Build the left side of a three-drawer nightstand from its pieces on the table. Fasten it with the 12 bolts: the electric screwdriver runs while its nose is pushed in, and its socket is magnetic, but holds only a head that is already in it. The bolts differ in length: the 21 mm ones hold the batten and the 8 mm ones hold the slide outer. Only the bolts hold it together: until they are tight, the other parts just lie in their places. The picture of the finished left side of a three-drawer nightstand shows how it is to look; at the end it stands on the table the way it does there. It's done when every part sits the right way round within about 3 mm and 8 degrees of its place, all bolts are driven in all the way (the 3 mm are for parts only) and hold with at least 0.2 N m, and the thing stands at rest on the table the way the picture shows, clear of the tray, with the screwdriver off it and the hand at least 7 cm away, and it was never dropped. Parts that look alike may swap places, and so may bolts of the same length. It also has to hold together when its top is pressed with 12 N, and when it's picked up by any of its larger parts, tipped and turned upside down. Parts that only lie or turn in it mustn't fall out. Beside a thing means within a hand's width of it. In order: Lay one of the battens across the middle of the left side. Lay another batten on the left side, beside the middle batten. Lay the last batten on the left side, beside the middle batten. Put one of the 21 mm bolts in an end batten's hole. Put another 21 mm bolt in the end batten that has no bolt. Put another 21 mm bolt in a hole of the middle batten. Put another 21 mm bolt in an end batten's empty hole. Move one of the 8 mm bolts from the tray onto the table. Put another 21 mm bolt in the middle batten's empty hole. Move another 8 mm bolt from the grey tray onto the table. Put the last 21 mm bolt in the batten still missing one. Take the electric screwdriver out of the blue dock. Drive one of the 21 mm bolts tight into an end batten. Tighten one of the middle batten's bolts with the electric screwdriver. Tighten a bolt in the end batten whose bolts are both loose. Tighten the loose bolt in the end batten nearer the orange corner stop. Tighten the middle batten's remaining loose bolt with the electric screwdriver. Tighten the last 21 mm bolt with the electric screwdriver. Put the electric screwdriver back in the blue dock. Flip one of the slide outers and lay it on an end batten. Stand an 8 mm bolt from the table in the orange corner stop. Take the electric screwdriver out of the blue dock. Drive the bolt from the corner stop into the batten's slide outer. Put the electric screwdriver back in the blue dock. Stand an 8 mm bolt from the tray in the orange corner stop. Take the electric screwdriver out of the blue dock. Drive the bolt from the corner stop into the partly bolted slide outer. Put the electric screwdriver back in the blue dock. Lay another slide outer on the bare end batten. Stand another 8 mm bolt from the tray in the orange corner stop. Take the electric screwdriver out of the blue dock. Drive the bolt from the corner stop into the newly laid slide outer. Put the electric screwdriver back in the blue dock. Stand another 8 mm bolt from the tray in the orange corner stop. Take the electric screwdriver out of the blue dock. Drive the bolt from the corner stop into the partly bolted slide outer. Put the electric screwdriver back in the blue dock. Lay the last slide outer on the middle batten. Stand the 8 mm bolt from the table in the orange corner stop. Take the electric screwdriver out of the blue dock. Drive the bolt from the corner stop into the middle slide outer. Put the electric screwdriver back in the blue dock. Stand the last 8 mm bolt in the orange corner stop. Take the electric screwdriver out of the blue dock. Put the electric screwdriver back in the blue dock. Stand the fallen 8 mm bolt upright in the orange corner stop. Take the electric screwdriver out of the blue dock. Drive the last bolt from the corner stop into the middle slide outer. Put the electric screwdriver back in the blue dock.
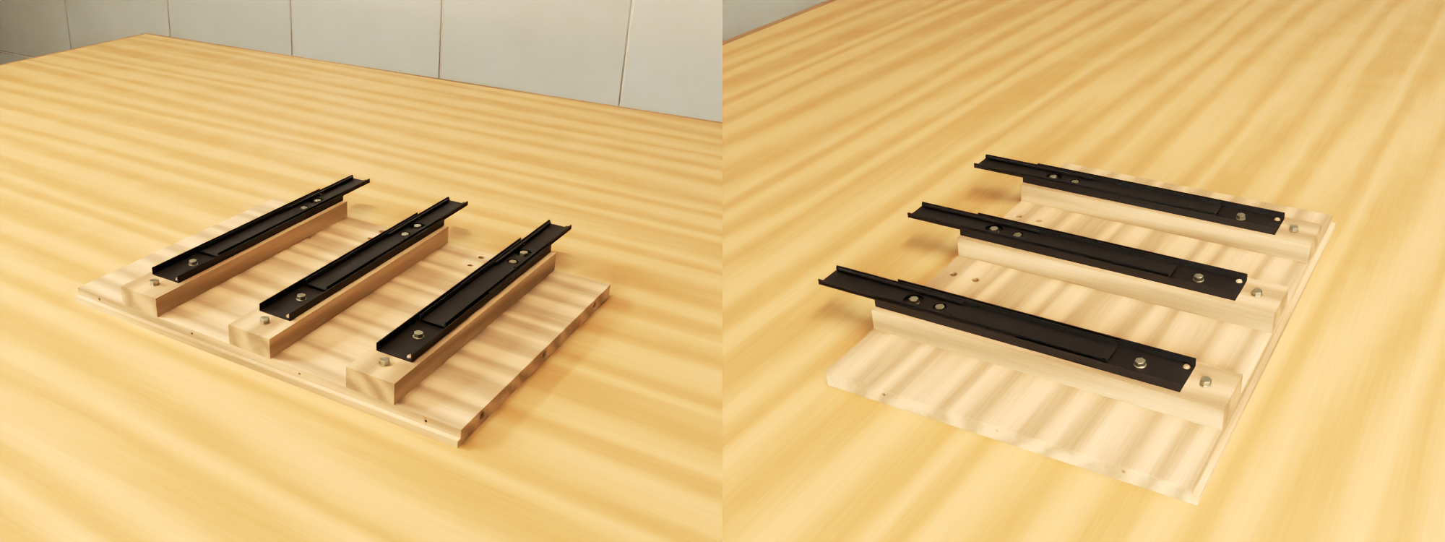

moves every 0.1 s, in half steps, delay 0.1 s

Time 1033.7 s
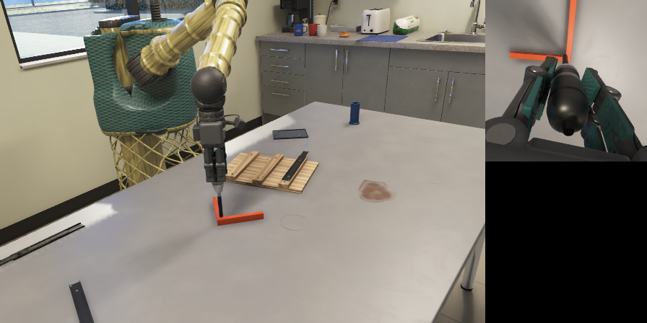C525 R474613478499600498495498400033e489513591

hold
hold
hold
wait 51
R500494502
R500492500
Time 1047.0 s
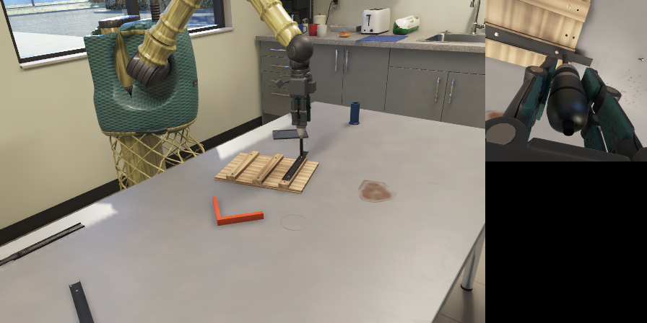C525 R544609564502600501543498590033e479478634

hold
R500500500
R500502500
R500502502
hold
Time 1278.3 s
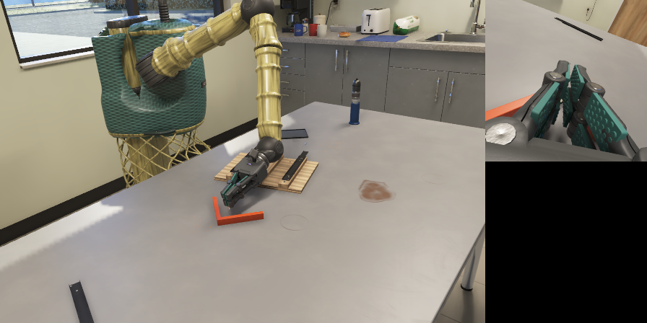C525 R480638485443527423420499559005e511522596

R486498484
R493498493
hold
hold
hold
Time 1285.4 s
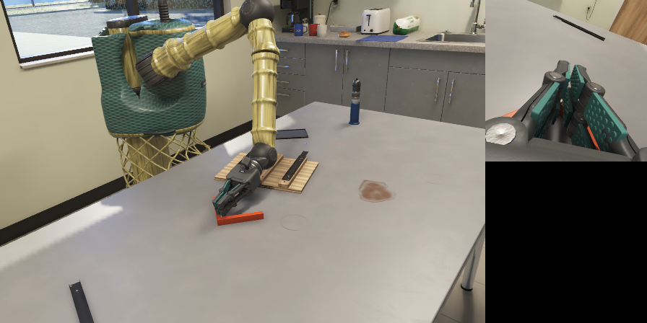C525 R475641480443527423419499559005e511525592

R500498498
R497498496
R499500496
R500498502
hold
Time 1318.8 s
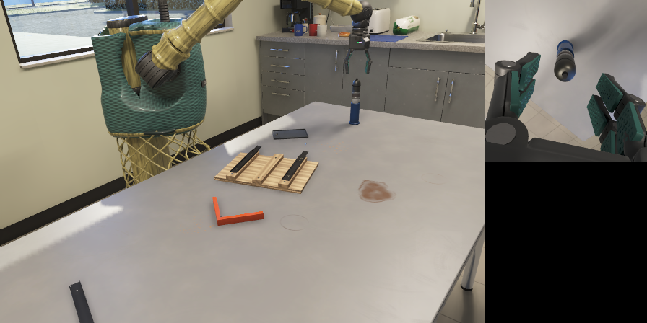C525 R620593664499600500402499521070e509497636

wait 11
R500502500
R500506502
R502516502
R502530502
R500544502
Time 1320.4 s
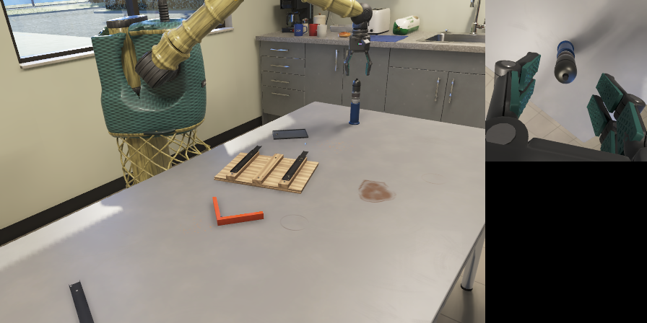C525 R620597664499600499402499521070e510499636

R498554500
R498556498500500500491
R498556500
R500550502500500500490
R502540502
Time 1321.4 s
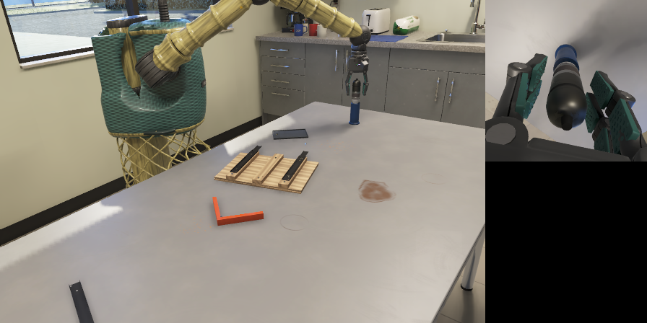C525 R620616664499600500402499521056e516507636

R498498500
hold
hold
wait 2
R500502500500500500488
R500504500
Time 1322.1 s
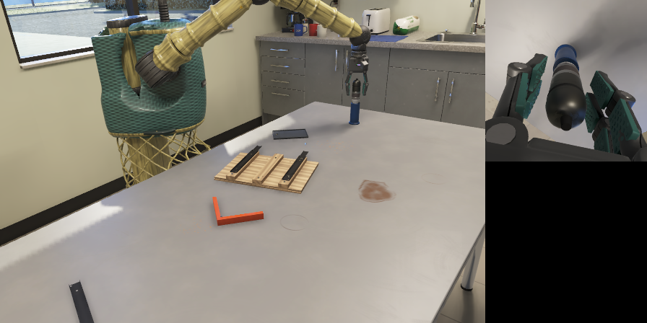C525 R620616664499600500402499521053e516507636

R500504500500500500460
R500502500500500500460
R500500500500500500467
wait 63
R500498500
R498494500
R498488500
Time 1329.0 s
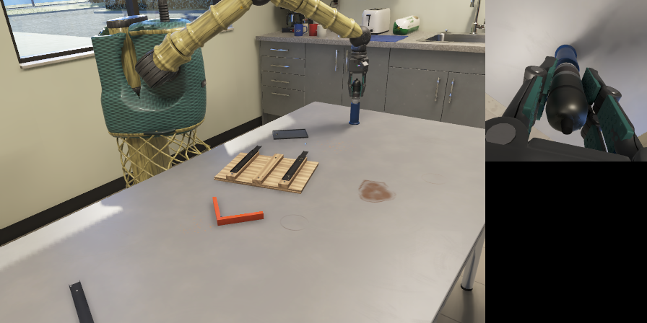C525 R620617664499600500402499521033e516507636

R498478500
R500468500
R500456498
R498446498e485480492
R498436500500502500500
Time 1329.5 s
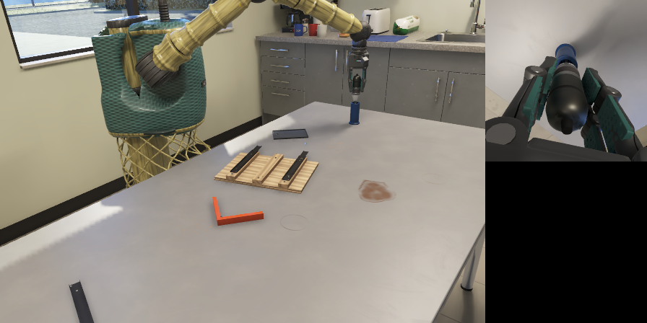C525 R620611664499600500402499521033e514504636

R496436499500508500500
R491440493500516500500
R484446484500524500500
R474450471500534500500
R464458459498544502500
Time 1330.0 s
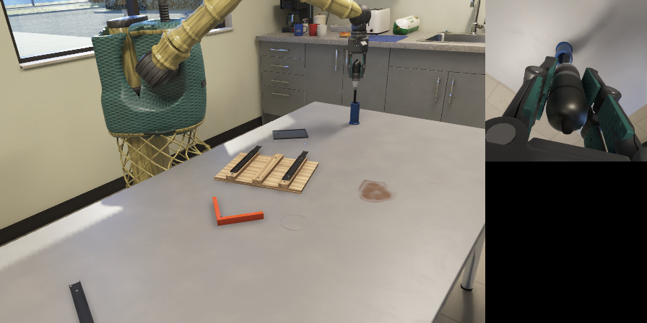C525 R617593662500600501407500536033e506493634

R456468450498554502500
R449478439498560500500
R441480430500562500500
R437482424500562502500
R436486418500562502500
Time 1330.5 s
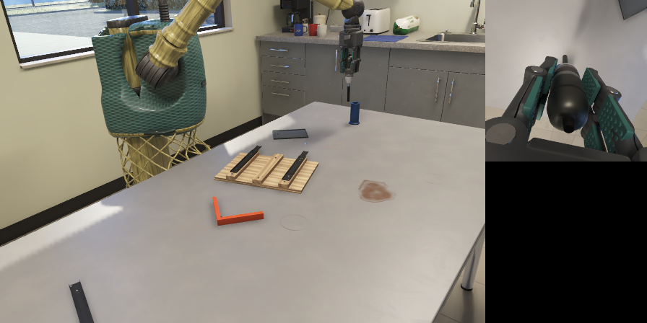C525 R603587645500600500439500579033e492480632

R433492417498562502500
R429494413498560502500
R431496415498558500500
R431498415498558500500
R434498419500556500500
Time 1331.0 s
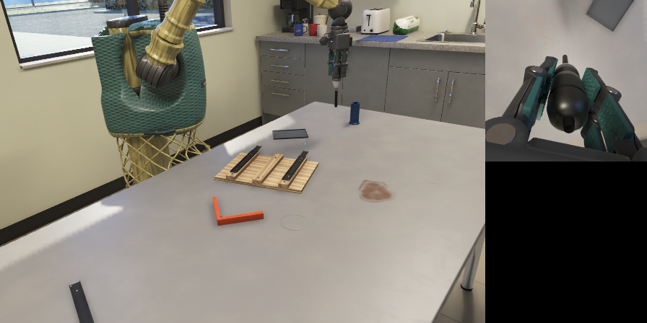C525 R585585621500600500492500600033e478469631

R436498418500556502500
R436498418498556502500
R436496418498554502500
R434494419498554500500
R434496419498554500500
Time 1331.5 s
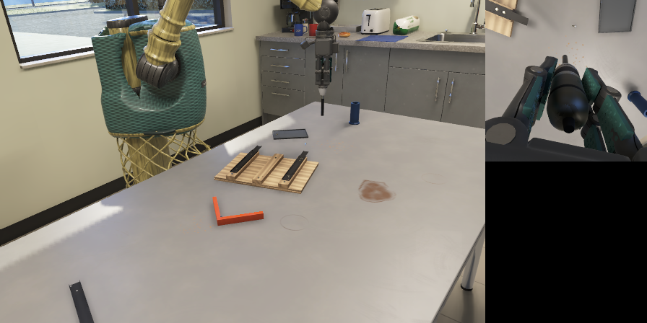C525 R568586601499600500540500592033e471465630

R432498419500554502500
R432496419500554502500
R432498419498554500500
R429500417498554500500
R433500417498554500500
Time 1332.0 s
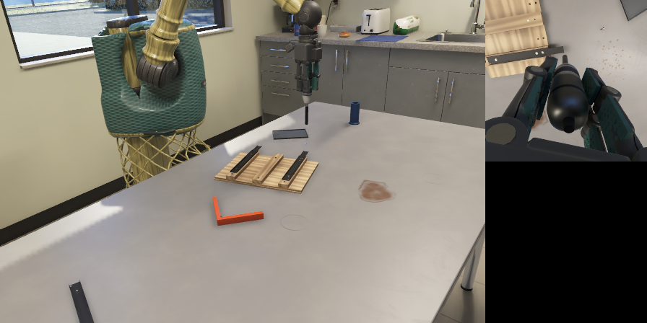C525 R550586578500600501581500559033e464461630

R436504418500554502500
R436506420500554502500
R436506420498554502500
R434504419498554500500
R433506417498554500500
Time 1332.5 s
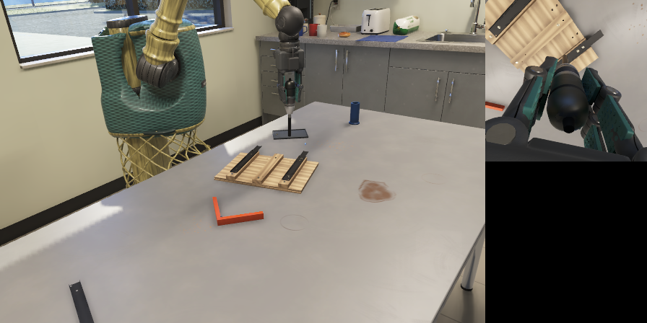C525 R530587552500600501600500505033e463462625

R433508417500554502500
R435508416500556502500
R435508416498556500500
R432508419498554500500
R434508419498556500500
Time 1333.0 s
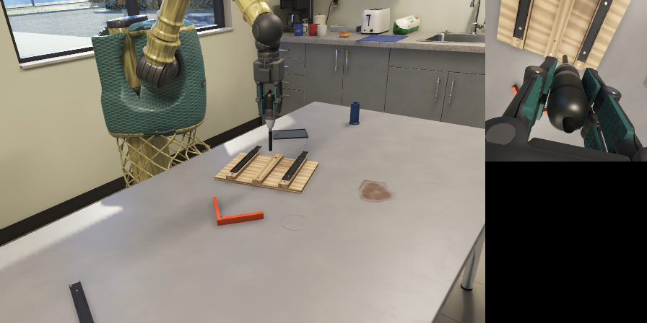C525 R511590529500600501588500453033e467466617

R437508416498558502500
R437514416498556502500
R436520418498558500500
R434524421500560500500
R434522423500560500500
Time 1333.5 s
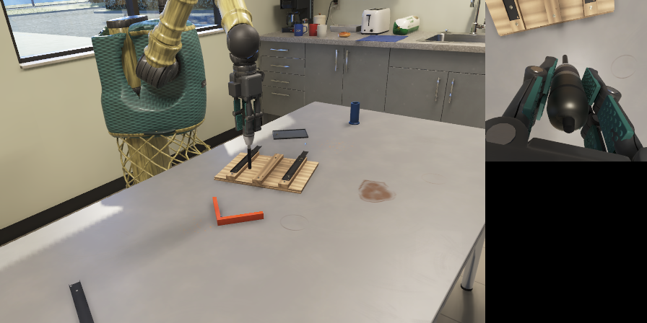C525 R494594506500600501550501413033e472474603

R439526428498560500500
R440532436498562502500
R445536443498560502500
R454538450498556500500
R464534459498548500500
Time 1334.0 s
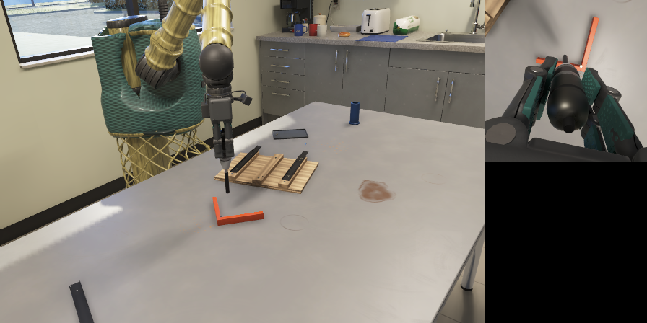C525 R479603488500600501500501400033e477484592

R471528470498540500500
R481520479498530500500
R488512488500520500500
R493506495500512500500
hold
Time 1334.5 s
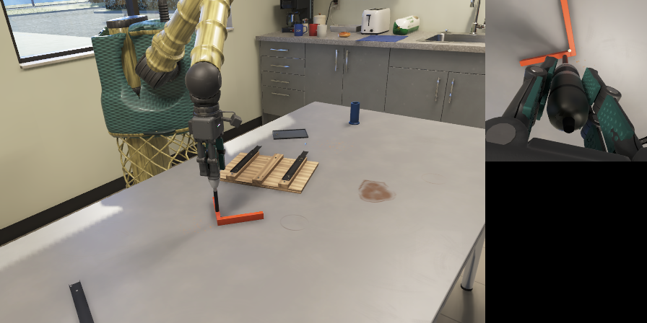C525 R471611480500600501464501407033e481493583

hold
hold
hold
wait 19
R502496502
R504496501
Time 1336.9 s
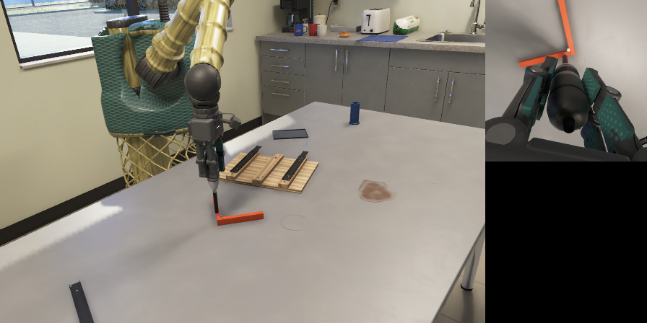C525 R471611480500600501464501407033e481493583

R506496501498500500500
R508496501
R510496499498500500500
R510498499
R508498499498500500500
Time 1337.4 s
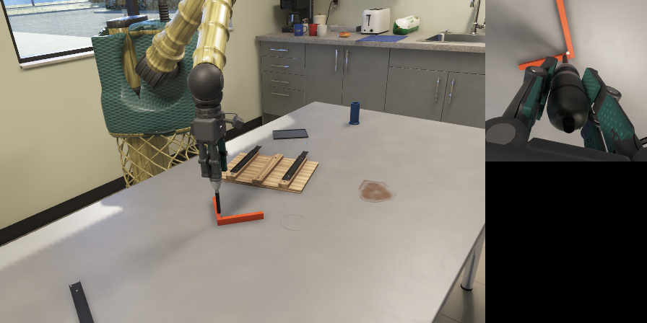C525 R474611479500600500464499407033e482494584

R506498499
R502496498
R497498496502500500500
R497498496
R500498498502500498500
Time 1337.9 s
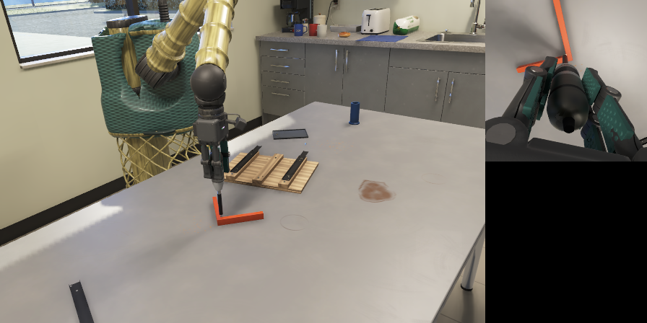C525 R474612478499600500464499407033e482495583

R500498502
R500498502
R500500502
hold
R500498502
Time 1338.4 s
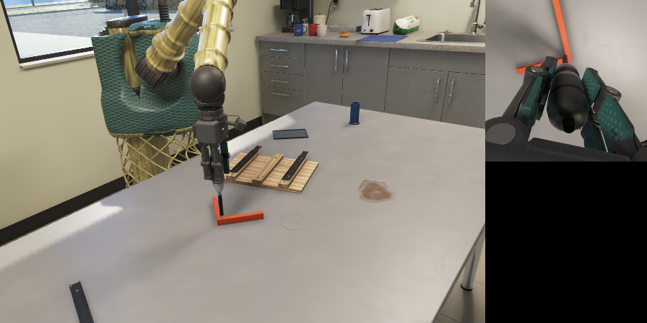C525 R475612478500600500464500407033e482495582

R500498502
hold
R498500502
R500496502
hold
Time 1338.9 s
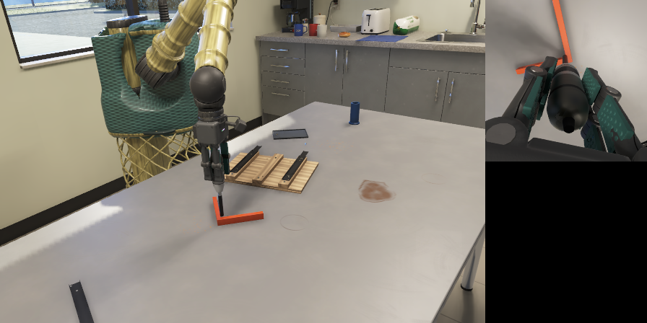C525 R475613478501600500464500407033e482495582

hold
R498496502
hold
hold
hold
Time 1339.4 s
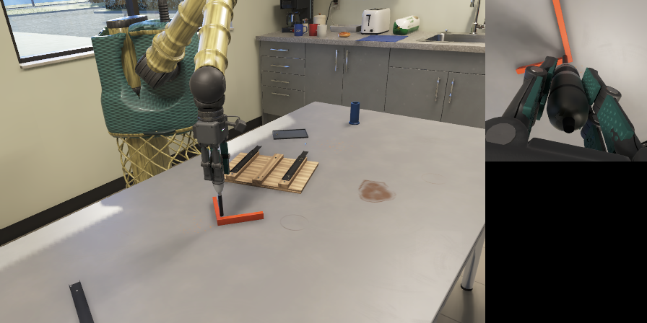C525 R475613478500600500464500407033e482495582

hold
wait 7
R499498504498500500500
R499498506496500501500
R499500504
R500500500498500502500
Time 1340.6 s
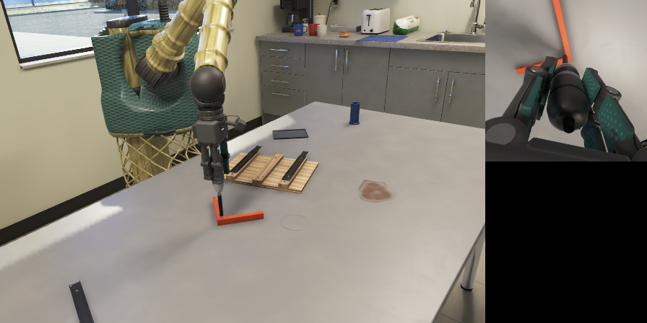C525 R474613478500600498464499407033e482494583

hold
hold
hold
hold
hold
hold
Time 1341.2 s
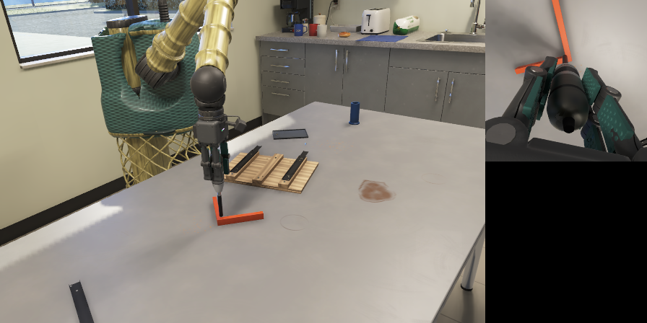C525 R474613478500600498464498407033e483495583

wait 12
R498498500500498500500
R498498502500486500500
R500498502500472500500
R500498502500468500500
R500498502500468500500
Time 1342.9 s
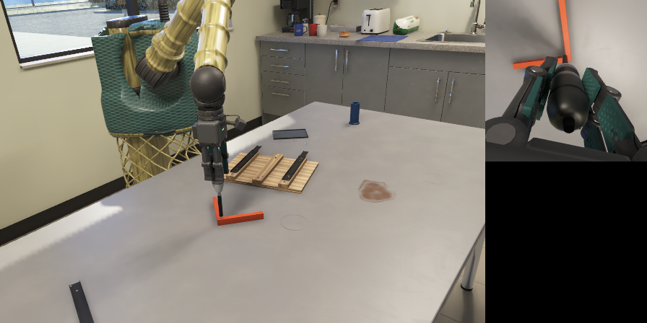C525 R474613478500600499477499403033e480493582

R500498500500468500500
R500498500500468500500
R500498502500470500500
R498498502498470500500
R498498502498468500500
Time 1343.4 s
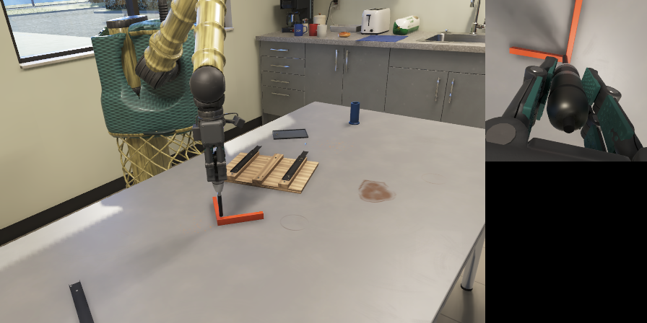C525 R474613478500600498510498401033e473489580

R498498502500468500500
R498498500500468500500
R500498500500472502500
R500498500500484502500
hold
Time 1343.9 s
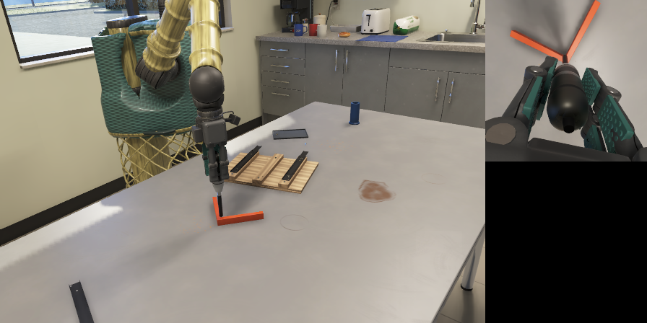C525 R474613478501600499535499406033e467487578

hold
R498496502
hold
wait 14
R501496504
hold
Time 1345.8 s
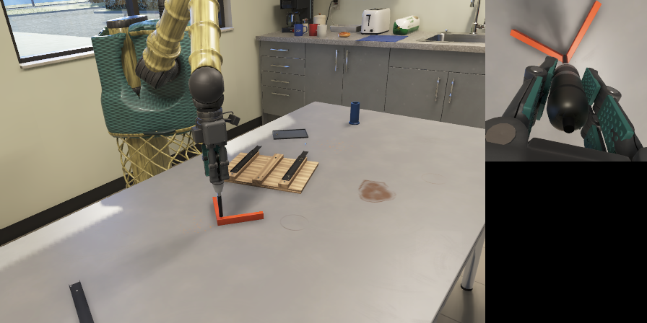C525 R474613478501600499535499406033e467487578

hold
hold
R498498500
hold
R498500500
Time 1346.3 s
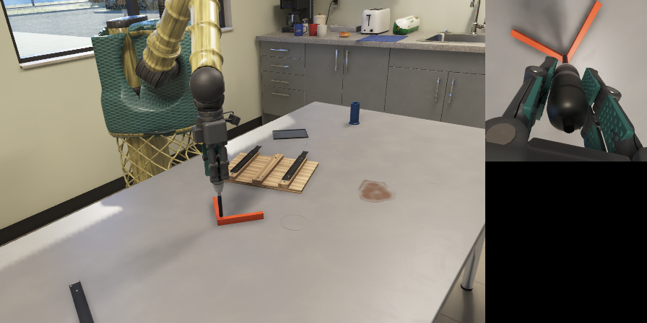C525 R474613478501600499535499406033e467487578

R500496502
R500496502
hold
hold
hold
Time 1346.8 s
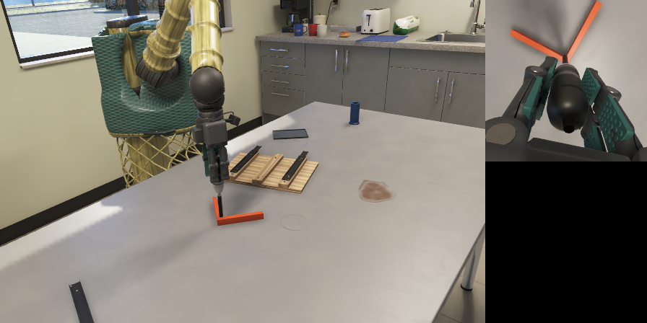C525 R474613478501600499535499406033e467487578

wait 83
R498494500
R498492500
R498490502
R499486504
R501480504
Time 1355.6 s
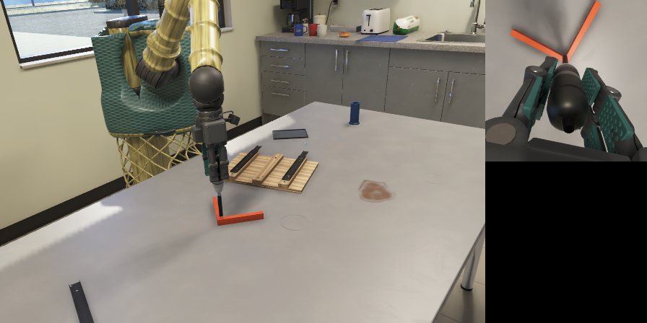C525 R474612478501600499535499406033e467486578

R500476502
R501468504500496502500
R503456508500492500500
R506444513500488500500
R505436521500482500500
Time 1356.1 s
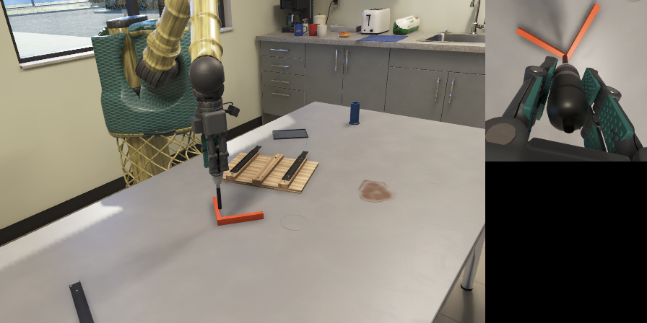C525 R475604479500600499539499408033e466482583

R507432531500474500500
R512426541500468500500
R516424556500460500500
R519428572500454500500
R520436582502452500500
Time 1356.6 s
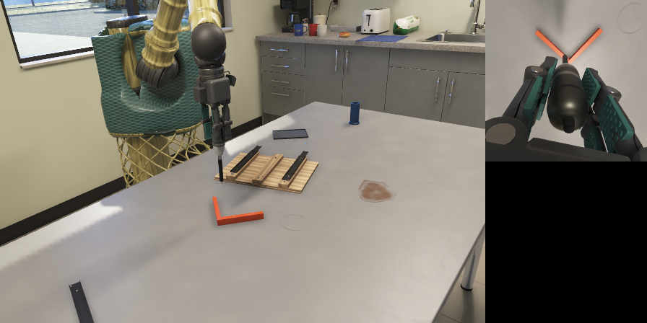C525 R478585490501600499565498424033e457469597

R523446588502448500500
R528458593502446500500
R530466597502446500500e483466575
R528474597502444500500e508476584
R528482599500444502500e523484590
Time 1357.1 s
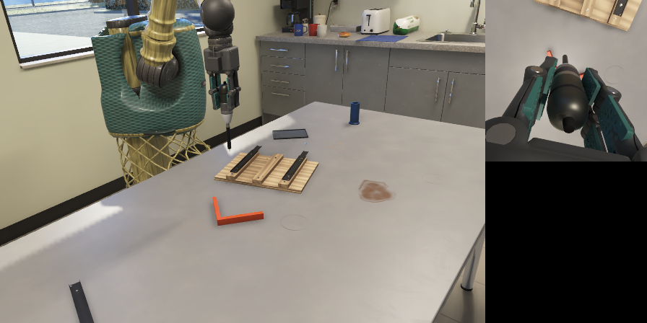C525 R484573515502600500594498465033e450458618

R526490599500444502500e534492596
R529496601502444500500e528494593
R531502603502444500500e521496586
R529510601502442500500e500492571
R528520599502444500500
